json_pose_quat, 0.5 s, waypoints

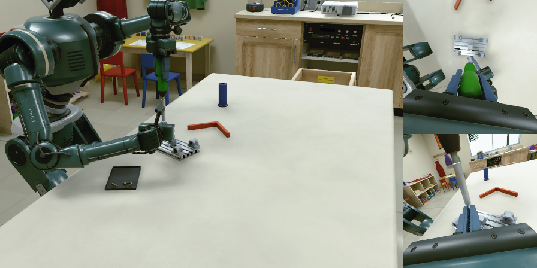R 404 15 111, -24 96 -17, 97 24 0, 3. L 403 26 293, -1 0 -100, 87 -50 -1, 36. Base. Camera 1052 -1245 682, -34 85 -39, 93 37 -1
{"right": {"position": [0.404, 0.015, 0.111], "rotation": [0.508, -0.473, -0.602, -0.396], "gripper": 0.003}, "left": {"position": [0.403, 0.026, 0.293], "rotation": [0.000, -0.865, -0.501, 0.005], "gripper": 0.036}, "base": [0.000, 0.000, 0.000]}

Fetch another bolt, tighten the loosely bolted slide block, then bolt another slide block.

{"right": {"position": [0.407, 0.004, 0.113], "rotation": [0.508, -0.472, -0.601, -0.396], "gripper": 0.016}, "left": {"position": [0.403, 0.026, 0.294], "rotation": [0.001, -0.865, -0.501, 0.006], "gripper": 0.026}}
